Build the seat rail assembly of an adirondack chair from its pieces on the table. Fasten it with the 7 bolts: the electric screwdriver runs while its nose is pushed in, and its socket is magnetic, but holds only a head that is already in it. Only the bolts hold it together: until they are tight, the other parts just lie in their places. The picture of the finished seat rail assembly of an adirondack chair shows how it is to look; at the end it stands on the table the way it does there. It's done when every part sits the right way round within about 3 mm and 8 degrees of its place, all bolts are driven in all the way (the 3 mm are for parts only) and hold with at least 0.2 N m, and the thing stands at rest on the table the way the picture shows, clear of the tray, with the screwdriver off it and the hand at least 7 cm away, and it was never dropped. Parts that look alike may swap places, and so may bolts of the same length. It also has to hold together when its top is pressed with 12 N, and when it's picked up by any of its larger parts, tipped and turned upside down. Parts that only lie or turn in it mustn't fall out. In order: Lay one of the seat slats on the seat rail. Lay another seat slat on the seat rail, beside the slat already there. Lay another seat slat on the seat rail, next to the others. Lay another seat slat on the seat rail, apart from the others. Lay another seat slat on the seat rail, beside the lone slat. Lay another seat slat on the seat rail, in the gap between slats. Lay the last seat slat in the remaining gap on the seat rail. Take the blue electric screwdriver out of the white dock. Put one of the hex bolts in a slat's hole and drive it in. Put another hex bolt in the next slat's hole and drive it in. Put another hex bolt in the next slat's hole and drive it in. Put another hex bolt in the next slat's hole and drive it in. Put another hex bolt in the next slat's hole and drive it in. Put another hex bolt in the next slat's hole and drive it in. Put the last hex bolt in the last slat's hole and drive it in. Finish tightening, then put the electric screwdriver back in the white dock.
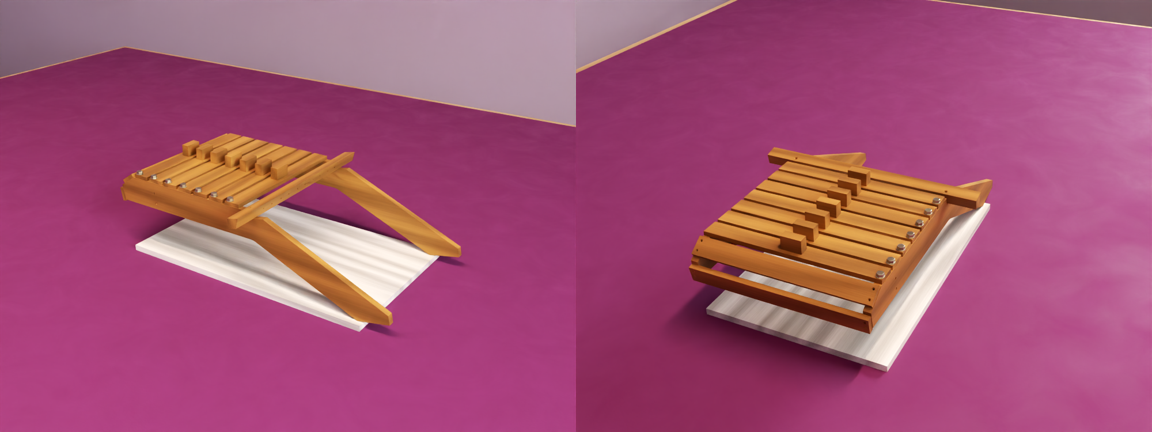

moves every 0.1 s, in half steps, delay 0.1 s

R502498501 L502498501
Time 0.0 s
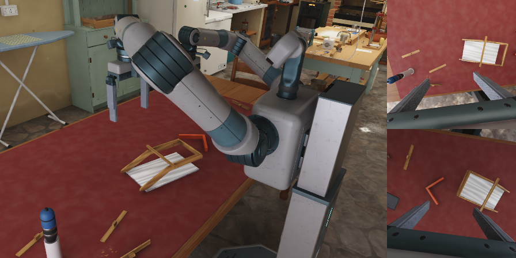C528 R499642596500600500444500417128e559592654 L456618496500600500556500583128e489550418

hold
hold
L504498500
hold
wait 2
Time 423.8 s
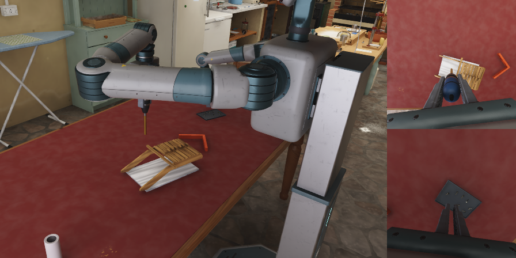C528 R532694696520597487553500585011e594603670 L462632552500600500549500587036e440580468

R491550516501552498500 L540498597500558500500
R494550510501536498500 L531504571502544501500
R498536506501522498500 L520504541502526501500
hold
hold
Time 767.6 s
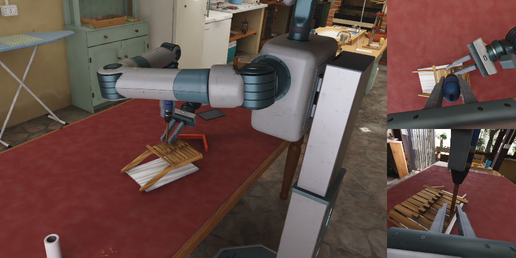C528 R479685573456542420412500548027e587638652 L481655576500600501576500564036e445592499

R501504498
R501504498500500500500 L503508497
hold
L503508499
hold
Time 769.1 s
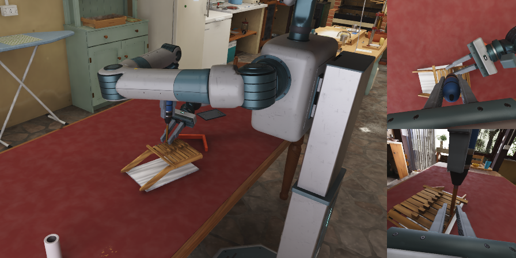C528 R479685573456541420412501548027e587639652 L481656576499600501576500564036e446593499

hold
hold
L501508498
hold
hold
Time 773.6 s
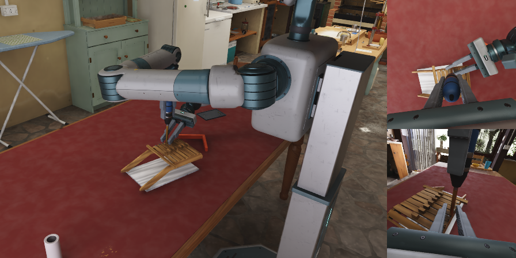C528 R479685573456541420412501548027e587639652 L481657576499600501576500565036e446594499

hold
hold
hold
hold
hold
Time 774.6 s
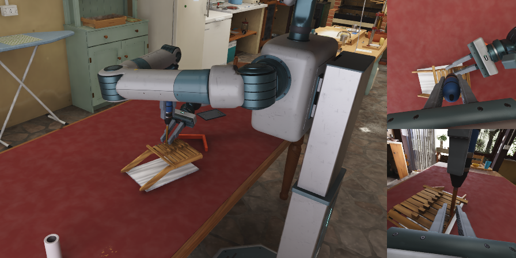C528 R479685573456541420412501548027e587639652 L481657576499600501576500564036e446594499

hold
hold
hold
hold
hold
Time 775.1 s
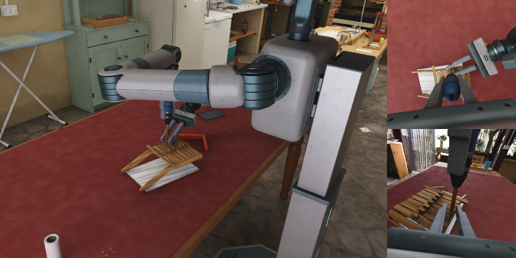C528 R479685573456541420412501548027e587639652 L481657576499600501576500564036e446594499

hold
hold
hold
hold
hold
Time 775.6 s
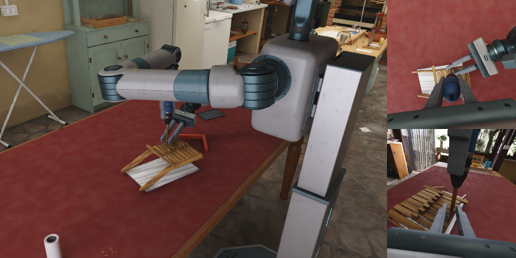C528 R479685573456541420412501548027e587639652 L481657576499600501576500564036e446594499

hold
hold
hold
hold
hold
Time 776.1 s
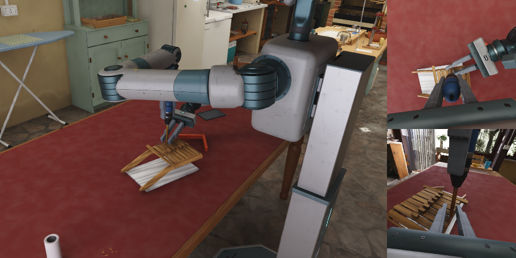C528 R479685573456541420412501548027e587639652 L481657576499600501576500564036e446594499

hold
hold
hold
hold
hold
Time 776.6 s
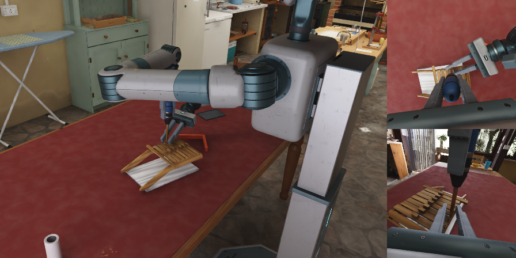C528 R479685573456541420412501548027e587639652 L481657576499600501576500564036e446594499

hold
hold
hold
hold
hold
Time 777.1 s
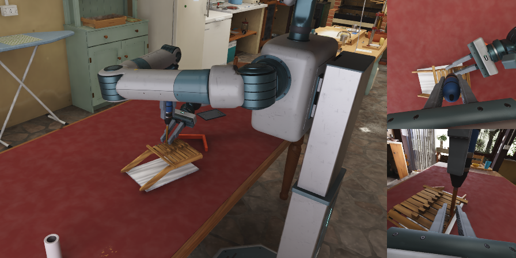C528 R479685573456541420412501548027e587639652 L481657576499600501576500564036e446594499

hold
hold
hold
hold
hold
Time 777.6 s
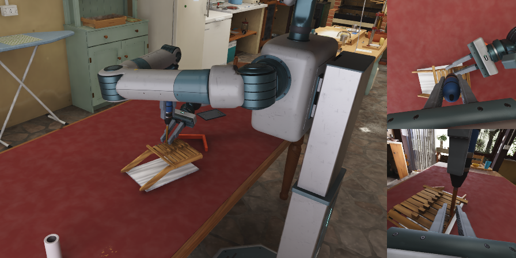C528 R479685573456541420412501548027e587639652 L481657576499600501576500564036e446594499

hold
hold
hold
hold
hold
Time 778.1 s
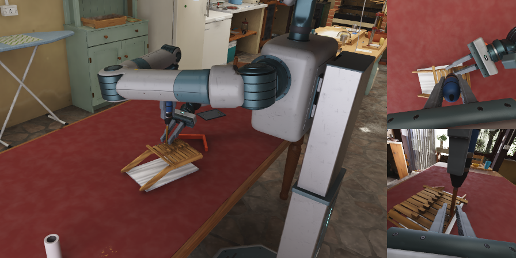C528 R479685573456541420412501548027e587639652 L481657576499600501576500564036e446594499

hold
hold
hold
hold
hold
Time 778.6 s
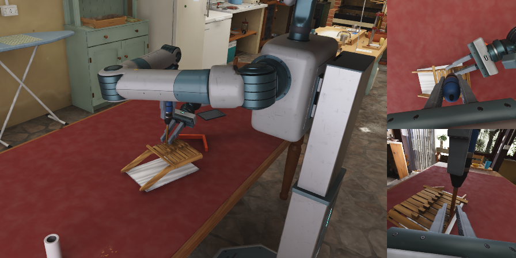C528 R479685573456541420412501548027e587639652 L481657576499600501576500564036e446594499

hold
hold
hold
hold
hold
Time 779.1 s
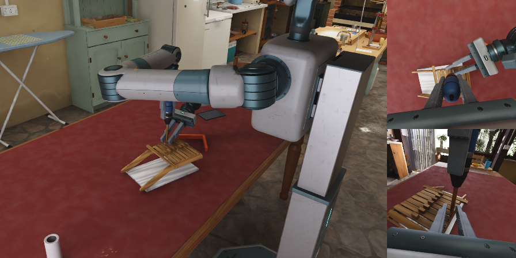C528 R479685573456541420412501548027e587639652 L481657576499600501576500564036e446594499

hold
hold
hold
hold
hold
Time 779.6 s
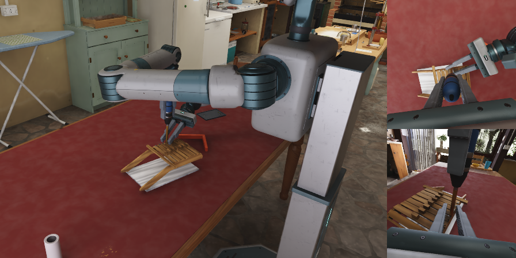C528 R479685573456541420412501548027e587639652 L481657576499600501576500564036e446594499

hold
L501502498
R500504500 L501494498
L501482498
L501474498
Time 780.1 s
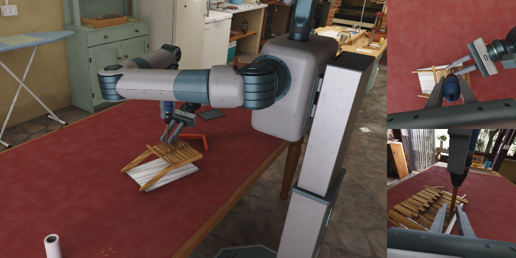C528 R479685573456541420412501548027e587639652 L481656576499600501576500564036e446594499

R505496504 L501458498
R511480511 L501436498
R522464531 L505426504e498452510
R533454555 L511422515
R542456581505512498500 L514428523
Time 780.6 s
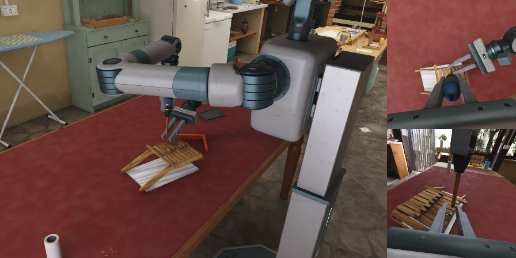C528 R481682576456541420412501548027e589637654 L481647577499600501576500564036e445588500

R546462593512530492500 L517440527
R540474591515542489503 L513458521
R534486575516544487500e559410555 L508476512
R526498561514542488495e535410545
R523504553514538488500
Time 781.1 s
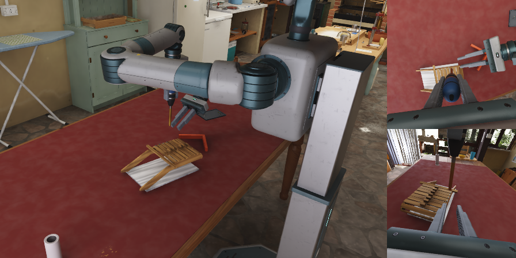C528 R489677593443551436425500566029e604624664 L483638581499600501576500564036e447581505

R524506551512538488500
R525508554511538485500e537480509 L502496496
R526510557511542485500e550520495
R524510562511544483500e554546484
R527514574511554479497
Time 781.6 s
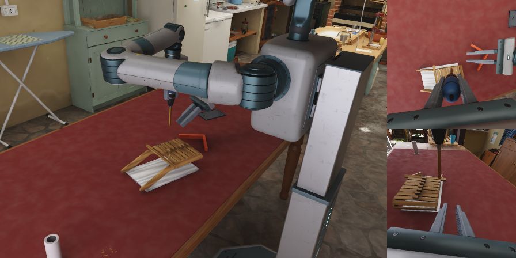C528 R494679605434562457446501584025e611614669 L483637581499600501576500564036e447581505

R535516593512564472507
R544516607511576468500
R551514617510582465500
R556514619507584464497
R562518615501584461500
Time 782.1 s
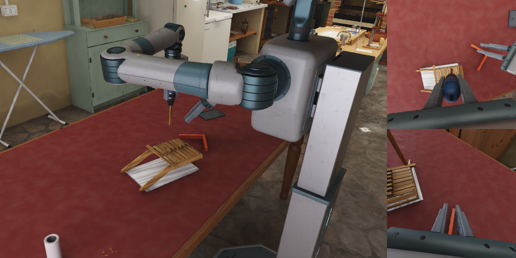C528 R502683625437577493491501600022e620622666 L483637581499600501576500564036e447581505

R567522608497584462506e482500501
R571522606492584462500
R570520601488584462504
R570518597483582463500
R570518592478582465500
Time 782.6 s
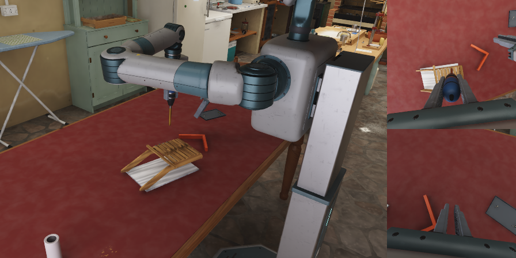C528 R515687648464591519548501588016e619622665 L483637581499600501576500564036e447581505

R569518590475582468500
R568518587472582473497
R567516584471582477507
R562516585467582482500
R561516586465582485500
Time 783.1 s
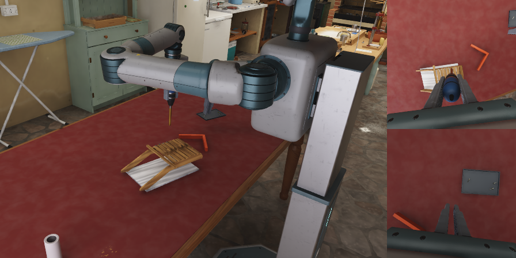C528 R529691667493599513589500546013e618620666 L483637581499600501576500564036e447581505

R559514588463582489497
R556510589464582493500
R551510584464580498500
R548510583464578502500
R542518576466574508500
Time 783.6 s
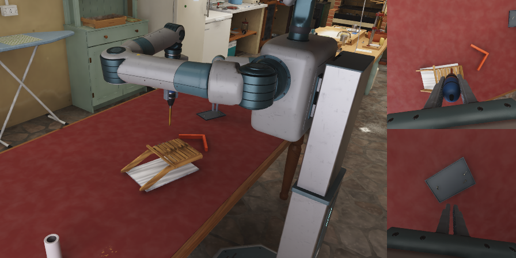C528 R540694685499599487599499490009e621619667 L483637581499600501576500564036e447581505

R536530574472570510500
R528540562478558510500
R519544543486540507500
R511538524491524505500
R505524509
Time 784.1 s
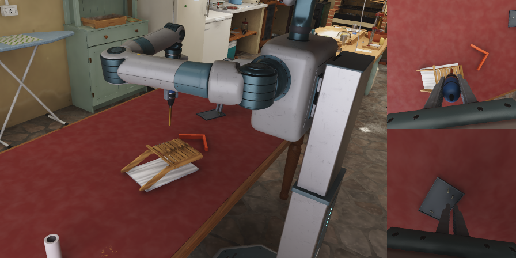C528 R546702698485595472587499450009e623621666 L483637581499600501576500564036e446581505

hold
hold
hold
R501496498
hold
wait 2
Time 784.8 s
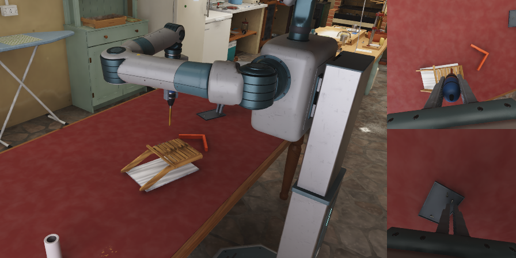C528 R547704699483594471585499447009e623622665 L483637581499600501576500564036e447581505

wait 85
R501498498
R501502498500506500500
R501504498500512500500
R500508500501514498500
R498510499503512499500
R498512499
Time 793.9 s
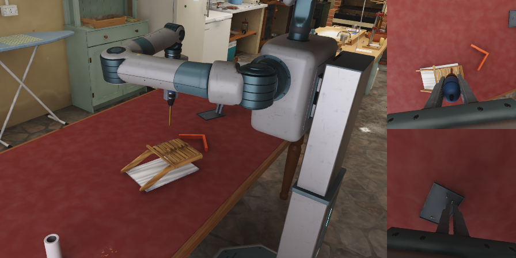C528 R547705699482594472582499443009e624623665 L483637581499600501576500564036e447581505

R499512497
R501508498500502500500
hold
hold
hold
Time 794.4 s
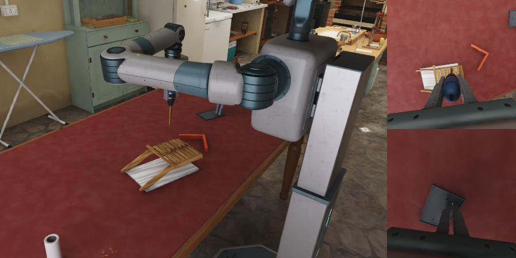C528 R546707699482595473581499441009e623624664 L483637581499600501576500564036e447581505

R501500498500500500497
hold
hold
hold
R502500496500500500495
hold
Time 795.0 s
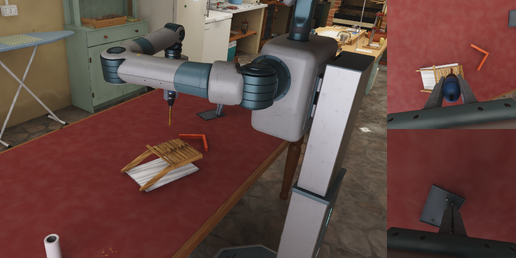C528 R546707699482595473580499441003e623624664 L483637581499600501576500564036e447581505

hold
hold
hold
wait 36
R502488494501496498500
R501468492503492499500
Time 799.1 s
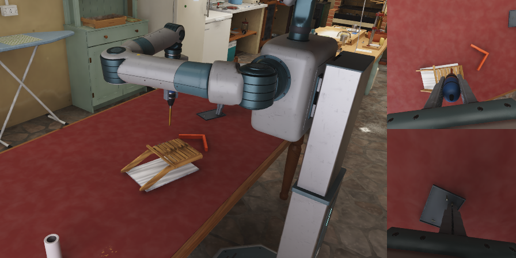C528 R546707699481595473580499441002e623624664 L483637581499600501576500564036e447581505

R496448483508476497500
R490438468513452495500
R483444452518432493500
R482458445523420492500
R480470444525416493500
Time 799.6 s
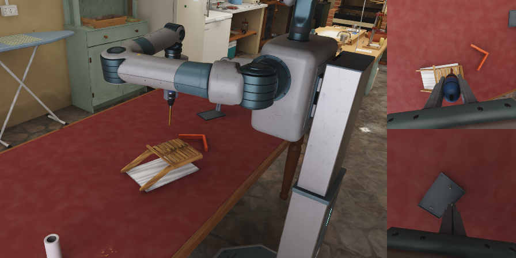C528 R545698694491597477594500465002e624620666 L483637581499600501576500564036e446581505

R478478443526414496500
R477482441526412500500
R475484440524412504500
R473484441525414508500
R468486441524414510500
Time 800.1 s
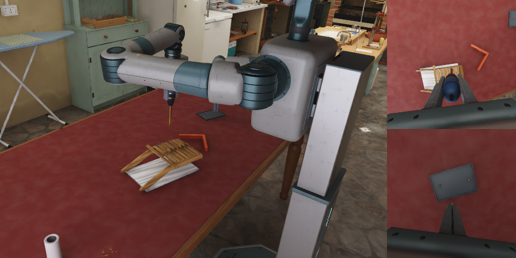C528 R540694683502600495597500526002e621618667 L483637581499600501576500564036e447581505

R466488442522414514500
R464490441520414515500
R464490441518414519500
R464490437516414520500e518492503
R464486435514412523500
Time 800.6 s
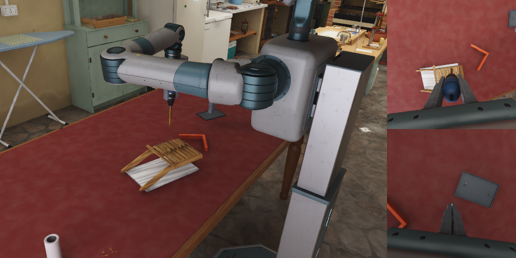C528 R533693672491599508564500577002e624617667 L483637581499600501576500564036e447581505

R465486433511412524500
R466486431508414527500
R463488428504414528500
R460486425500414530500
R459486422498414532500
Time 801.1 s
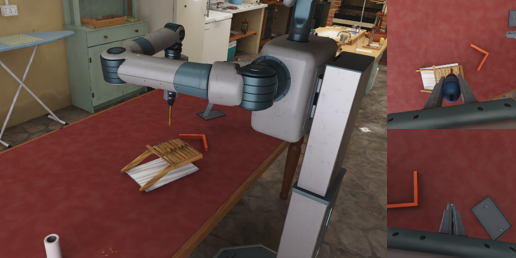C528 R525691658469595502507500600002e629615667 L483637581499600501576500564036e447581505

R460484414493414532500
R463484407489416532500
R464484400484416532500
R463484396480418533500
R459480385475420535500
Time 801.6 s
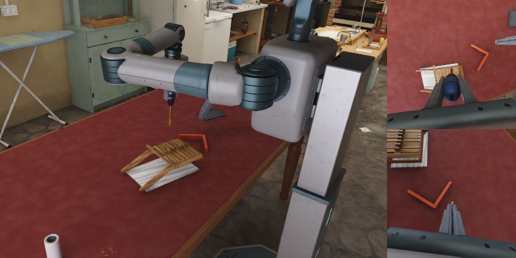C528 R517688640456586473449501586002e631616667 L483637581499600501576500564036e447581505

R455476375468424534500
R449474364463436537500
R441470356457454534500
R434470357456480533500e449578461
R428468366456506533500
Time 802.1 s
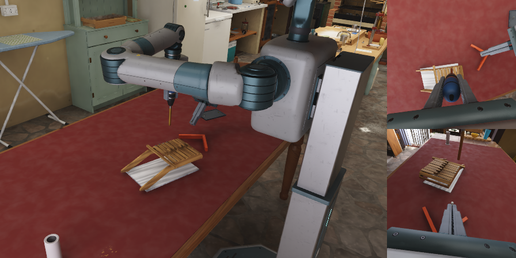C528 R506684614459563434416501554002e620627663 L483638581499600501576500564036e447581505

R428468377459524531500
R433470385465530527500
R439474396471528523500
R445482410480522517500
R451488425486516514500
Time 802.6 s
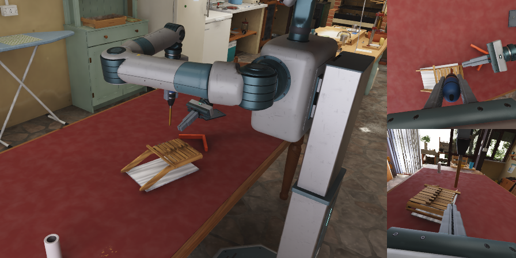C528 R492679590440536429424500565002e616642654 L483637581499600501576500564036e447581505

R456494438492510508500
R467496454
hold
hold
hold
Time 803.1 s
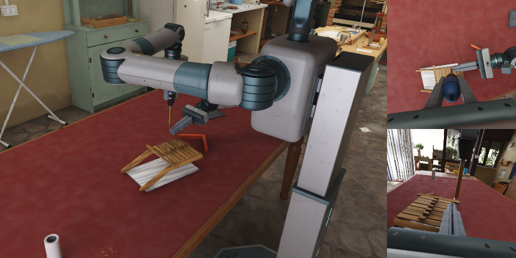C528 R485678580434529431428500569002e611649649 L483638581499600501576500564036e447581505

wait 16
L502496496500502500500
L502498494500508500500
L505500493500516500500
L506502492502524501500
L508502492502528501500
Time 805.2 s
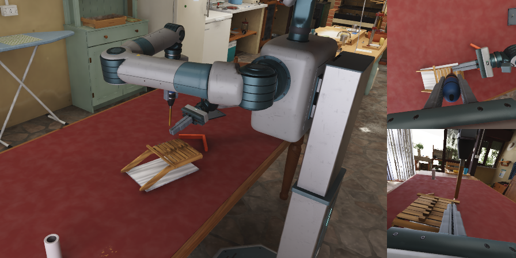C528 R485678580434529431428500569002e611649649 L483638581499600501579500562036e447582505

L508502492500528500500
L509502495500528500500
L509502495500526500500
L507504494500524500500
L504506495500518500500
